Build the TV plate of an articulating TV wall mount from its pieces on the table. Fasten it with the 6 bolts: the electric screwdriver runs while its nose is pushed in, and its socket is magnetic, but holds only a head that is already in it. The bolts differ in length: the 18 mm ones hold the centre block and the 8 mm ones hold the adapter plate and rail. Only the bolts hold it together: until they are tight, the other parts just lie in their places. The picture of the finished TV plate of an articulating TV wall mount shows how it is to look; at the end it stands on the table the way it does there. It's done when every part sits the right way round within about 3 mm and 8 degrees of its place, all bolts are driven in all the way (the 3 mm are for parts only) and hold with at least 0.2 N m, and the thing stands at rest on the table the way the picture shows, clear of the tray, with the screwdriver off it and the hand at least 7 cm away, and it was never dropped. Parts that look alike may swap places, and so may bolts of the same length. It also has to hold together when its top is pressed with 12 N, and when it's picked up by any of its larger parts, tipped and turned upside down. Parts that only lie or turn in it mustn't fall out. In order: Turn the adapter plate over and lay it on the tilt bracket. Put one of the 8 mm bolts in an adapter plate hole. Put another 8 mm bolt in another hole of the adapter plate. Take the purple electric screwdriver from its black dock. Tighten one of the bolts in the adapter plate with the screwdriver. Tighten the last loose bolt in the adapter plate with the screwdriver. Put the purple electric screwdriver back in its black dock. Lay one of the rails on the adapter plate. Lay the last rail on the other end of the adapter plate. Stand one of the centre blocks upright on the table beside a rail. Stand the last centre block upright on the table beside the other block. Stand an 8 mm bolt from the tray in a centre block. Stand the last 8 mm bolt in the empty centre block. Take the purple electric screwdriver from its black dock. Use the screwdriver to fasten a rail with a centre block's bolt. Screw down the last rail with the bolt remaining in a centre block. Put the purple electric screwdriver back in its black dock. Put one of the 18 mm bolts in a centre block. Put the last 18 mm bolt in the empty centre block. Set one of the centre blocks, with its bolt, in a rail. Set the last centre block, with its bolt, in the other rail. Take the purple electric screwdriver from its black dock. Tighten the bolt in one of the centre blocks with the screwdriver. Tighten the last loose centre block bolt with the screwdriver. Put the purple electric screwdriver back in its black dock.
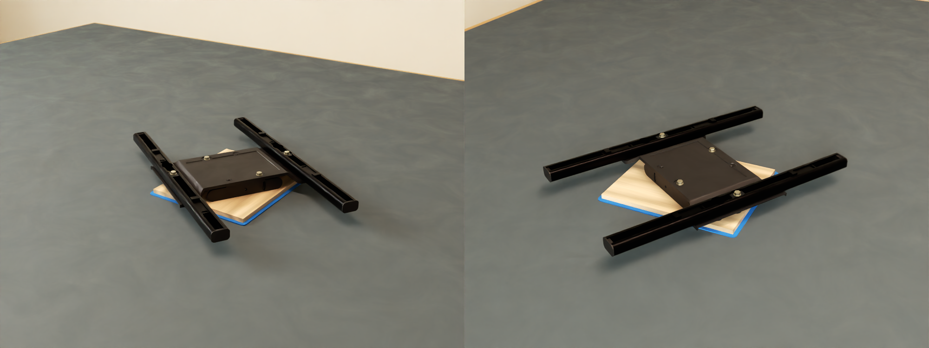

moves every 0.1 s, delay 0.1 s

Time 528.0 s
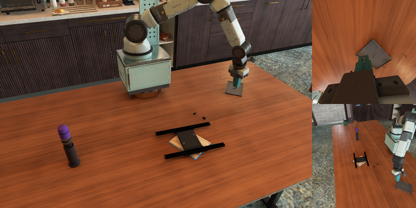C536 R614669519514598513441497581006e557549531

R495491490504481496500
R494492490504481497500
R495493490505481497500
R495494491505482497500
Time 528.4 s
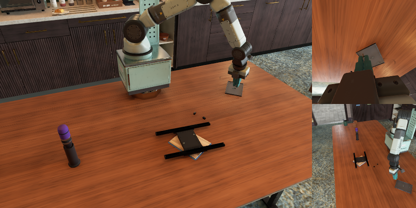C536 R612666515515596522422498562006e554546519

R494494491505482497500
R493495492505481497500
R492495491506481498500
R492496491506481498500
